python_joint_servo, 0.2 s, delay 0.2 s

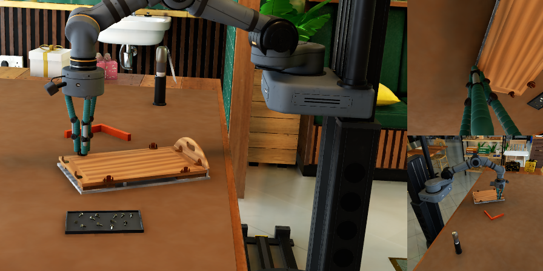R joints -53 35 61 61 -19 68 92, 615 274 41, 0 0 -100, -100 5 0, 12. Torso joints 704. Base. Camera 328 1785 528, -1 -96 -28, -100 -1 6
arm.servo_j([-0.930, 0.617, 1.060, 1.070, -0.327, 1.188, 1.612])
arm.gripper.move(0.012)
torso.move(0.704)
base.move(0.000, 0.000, 0.000)

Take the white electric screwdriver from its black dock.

arm.servo_j([-0.911, 0.595, 1.001, 1.069, -0.351, 1.260, 1.591])
arm.gripper.move(0.024)
